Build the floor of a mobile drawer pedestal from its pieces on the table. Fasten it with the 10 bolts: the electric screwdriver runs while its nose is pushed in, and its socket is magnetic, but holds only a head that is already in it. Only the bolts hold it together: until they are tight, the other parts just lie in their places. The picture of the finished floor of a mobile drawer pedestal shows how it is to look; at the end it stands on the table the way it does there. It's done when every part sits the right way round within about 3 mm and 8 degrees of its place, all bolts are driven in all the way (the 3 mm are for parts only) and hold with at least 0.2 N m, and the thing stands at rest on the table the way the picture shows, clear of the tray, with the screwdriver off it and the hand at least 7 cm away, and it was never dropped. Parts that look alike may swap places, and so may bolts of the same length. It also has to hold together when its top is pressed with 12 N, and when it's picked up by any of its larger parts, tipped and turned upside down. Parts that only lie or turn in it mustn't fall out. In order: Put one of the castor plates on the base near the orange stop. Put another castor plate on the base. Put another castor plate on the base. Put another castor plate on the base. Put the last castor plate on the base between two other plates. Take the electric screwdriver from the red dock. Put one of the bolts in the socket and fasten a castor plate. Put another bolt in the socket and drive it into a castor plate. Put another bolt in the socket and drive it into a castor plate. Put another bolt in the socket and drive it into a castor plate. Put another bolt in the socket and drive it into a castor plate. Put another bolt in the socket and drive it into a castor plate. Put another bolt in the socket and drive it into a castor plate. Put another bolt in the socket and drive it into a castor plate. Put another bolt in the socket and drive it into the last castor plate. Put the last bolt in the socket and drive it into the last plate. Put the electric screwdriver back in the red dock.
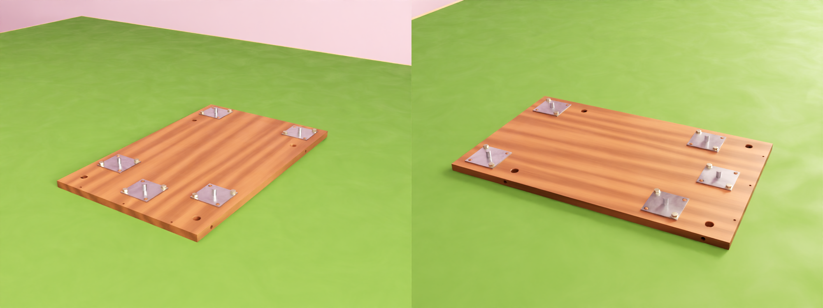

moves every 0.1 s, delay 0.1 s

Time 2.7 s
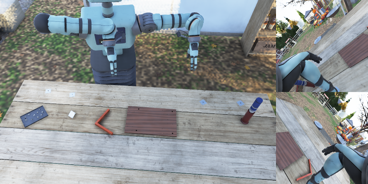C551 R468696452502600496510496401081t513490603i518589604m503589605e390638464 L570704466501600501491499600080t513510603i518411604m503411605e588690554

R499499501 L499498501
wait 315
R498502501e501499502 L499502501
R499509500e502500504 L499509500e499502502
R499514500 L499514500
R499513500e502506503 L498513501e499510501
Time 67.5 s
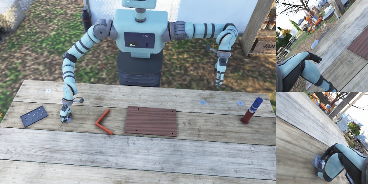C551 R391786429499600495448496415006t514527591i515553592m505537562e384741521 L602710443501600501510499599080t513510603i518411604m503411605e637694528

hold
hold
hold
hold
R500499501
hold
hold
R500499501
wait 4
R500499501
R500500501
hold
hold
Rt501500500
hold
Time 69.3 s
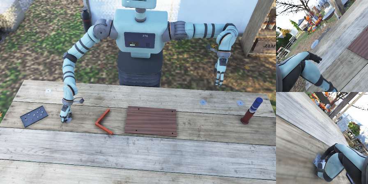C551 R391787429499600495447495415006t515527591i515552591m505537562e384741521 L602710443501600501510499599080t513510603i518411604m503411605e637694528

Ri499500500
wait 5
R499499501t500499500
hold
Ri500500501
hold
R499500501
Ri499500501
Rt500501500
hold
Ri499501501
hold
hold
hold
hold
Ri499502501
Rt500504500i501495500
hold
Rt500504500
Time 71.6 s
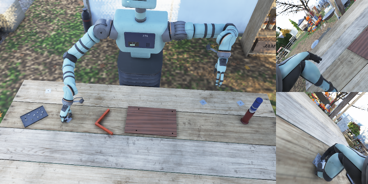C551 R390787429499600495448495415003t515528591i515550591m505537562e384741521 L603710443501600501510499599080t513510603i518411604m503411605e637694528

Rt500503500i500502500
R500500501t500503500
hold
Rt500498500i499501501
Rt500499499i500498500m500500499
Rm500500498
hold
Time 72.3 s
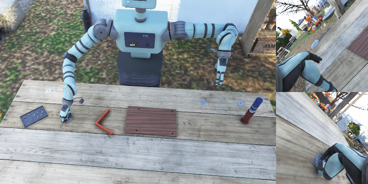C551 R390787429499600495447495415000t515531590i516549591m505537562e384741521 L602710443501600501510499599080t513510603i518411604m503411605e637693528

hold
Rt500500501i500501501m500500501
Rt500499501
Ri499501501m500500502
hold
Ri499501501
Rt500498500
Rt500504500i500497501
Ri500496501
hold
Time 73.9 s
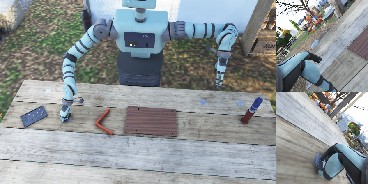C551 R390787429499600495447495415000t514532590i516547591m505537560e384741521 L602710443501600501510499599080t513510603i518411604m503411605e637694528

R500496501
R499492501
R499488501
R500487500
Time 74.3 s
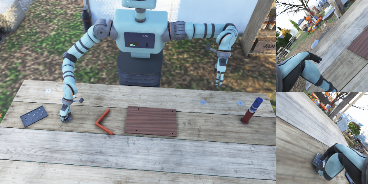C551 R390785429499600495448496415000t514531590i516547591m505537559e384741521 L602710443501600501510499599080t513510603i518411604m503411605e637694528

R500488500
R499492500
hold
R500498501t501501500
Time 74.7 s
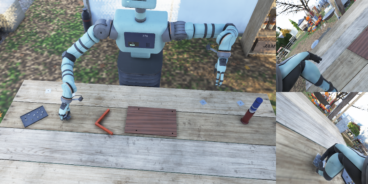C551 R390781429499600495447495415000t514531590i516547591m505537559e383739521 L602710443501600501510499599080t513510603i518411604m503411605e637694528

hold
hold
hold
hold
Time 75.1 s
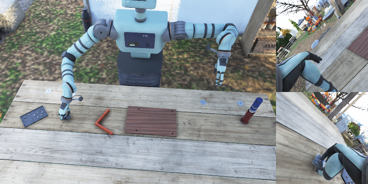C551 R390781429499600495447496415000t515532590i516547591m505537559e383739521 L602710443501600501510499599080t513510603i518411604m503411605e637694528

hold
hold
hold
hold
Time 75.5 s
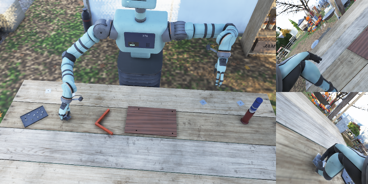C551 R390781429499600495448496415000t515532590i516547591m505537559e383739521 L602710443501600501510499599080t513510603i518411604m503411605e637694528

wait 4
Rt500501500
hold
R503495500500498500500
R509490500500495500500
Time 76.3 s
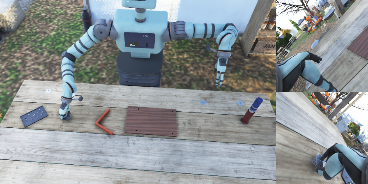C551 R390781429499600495448496415000t515532590i516547591m505537559e383739521 L602710443501600501510499599080t513510603i518411604m503411605e637694528

R519486498500489500500i500499500
R530484496500482499500
R539488495500477499500
R544493494500474500500
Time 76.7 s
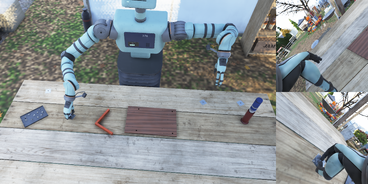C551 R400776428501600495467496406000t515532590i515547591m505537559e382737519 L602710443501600501510499599080t513510603i518411604m503411605e637694528

R547496492500473500500
R548498492500472499500
R547499492500471499500
R546499491500471499500
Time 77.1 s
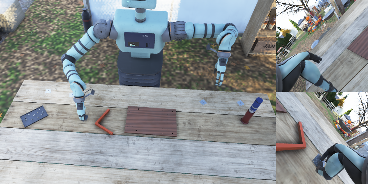C551 R423775424502600496514496401000t515532590i515547592m505537559e385737510 L602710443501600501510499599080t513510603i518411604m503411605e637694528

R547499491500471499500
R548499492500471499500
R548499492500471499500
R548499492500472499500
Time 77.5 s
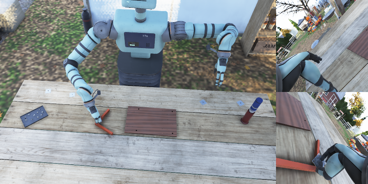C551 R440775421503600498551496414000t515532590i515547592m505537559e390737501 L602710443501600501510499599080t513510603i518411604m503411605e637694528

R548499492500472499500
R547500492499472499500
R547501493499472499500t499501499e535502470
R547501493500472500500
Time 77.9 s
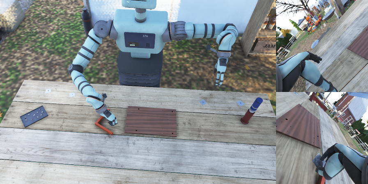C551 R460776416505600499582496443000t515532590i515547592m505537559e401737488 L603710443501600501510499599080t513510603i518411604m503411605e637694528

R545503492500473500500
R542507492500476499500
R533509496499482499500
R521508499499488500500
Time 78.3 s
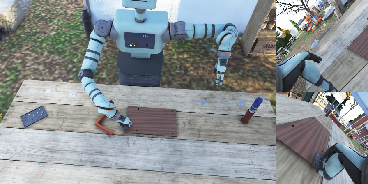C551 R479779412505600502598496479000t514532590i515547592m505537559e419736475 L603710443501600501510499599080t513510603i518411604m503411605e637694528

R510504500499493500500
R502501501
Ri500498499
hold
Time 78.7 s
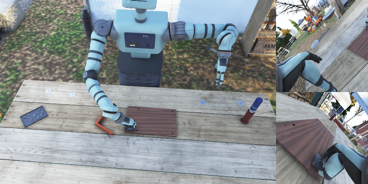C551 R483782411505600501599496488000t514532590i515547591m505537559e426735472 L603710443501600501510499599080t513510603i518411604m503411605e637694528

hold
Rt501501500
hold
hold
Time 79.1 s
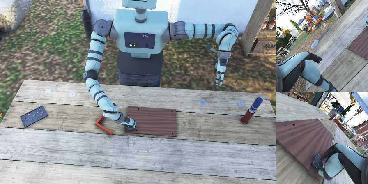C551 R483782411505600501599496488000t514532590i516547591m505537559e426735472 L603710443501600501510499599080t513510603i518411604m503411605e637694528

hold
hold
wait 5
R499500501500501500500
R499502500500502500500
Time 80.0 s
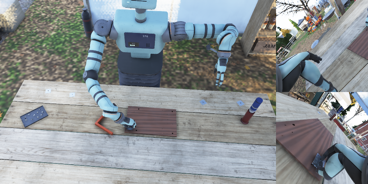C551 R483782411505600501599496488000t515532590i516547591m505537559e426735472 L603710443501600501510499599080t513510603i518411604m503411605e637694528

R499503500500503500500
R500503501500503500500
R500503501500502500500
R499503501
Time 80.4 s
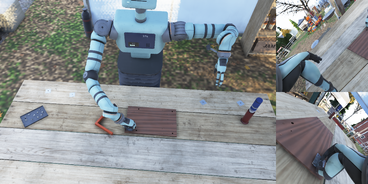C551 R483783411505600501599496484000t515532590i516547591m505537559e426736473 L603710443501600501510499599080t513510603i518411604m503411605e637694528

hold
hold
R499499501i500499500
hold
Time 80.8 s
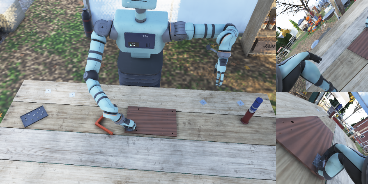C551 R483785411505600501598496483000t515532590i516547591m505537559e426736473 L603710443501600501510499599080t513510603i518411604m503411605e637694528

hold
hold
Rt500501500
hold
hold
hold
Rt500501499
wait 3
Rt500501500
hold
hold
Rt500499500i500501500
Rt500498500i500502500
Rt500496500i499505500m500500501
Rt500495500i499505500
hold
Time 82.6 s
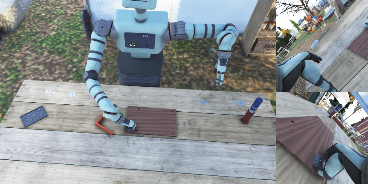C551 R483785411504600501598496483000t515531590i515548591m505537559e426736473 L603710443501600501510499599080t513510603i518411604m503411605e637694528

Rt500498500
hold
hold
Ri500501500
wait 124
R500497502
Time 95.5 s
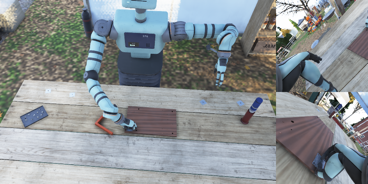C551 R483785411504600501598496483005t515527590i515552591m505537560e426736473 L603710443501600501510499599080t513510603i518411604m503411605e637694528

R500496502
R498492501m500500501
R496486501m500500502
R489480504
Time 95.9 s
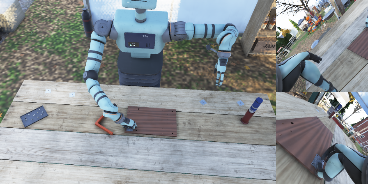C551 R483782411504600501599496483005t515527590i515552591m505537560e426736473 L603710443501600501510499599080t513510603i518411604m503411605e637694528

R479476508t500499500
R469479511500499500500
R461485514500498500500
R455490518501498499500
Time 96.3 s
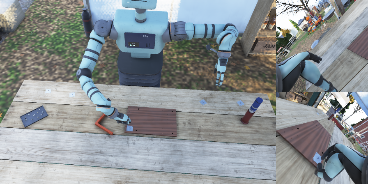C551 R470773415504600500599496484006t515526590i515552591m505537562e412734477 L603710443501600501510499599080t513510603i518411604m503411605e637694528

R451495521501498499500
R450498521501498500500
R451499521501498500500
R451499522500498500500
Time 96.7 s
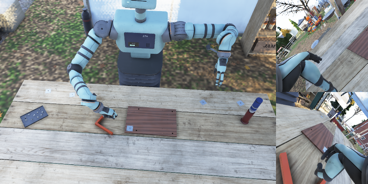C551 R451772423505600501599496487006t515526590i515552591m505537562e400733485 L603710443501600501510499599080t513510603i518411604m503411605e637694528

R451497522500498500500
R453496524501498500500
R454497527501497500500e477493529
R456498528
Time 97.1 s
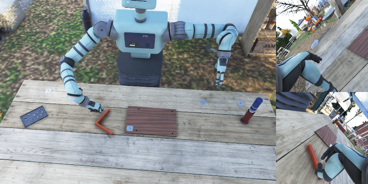C551 R431771433504600501599496490006t515526590i515552591m505537562e387731498 L602710443501600501510499599080t513510603i518411604m503411605e637694528

R457500529501498500500
R458499532501498500500
R460498535501498500500
R461497536501498500500
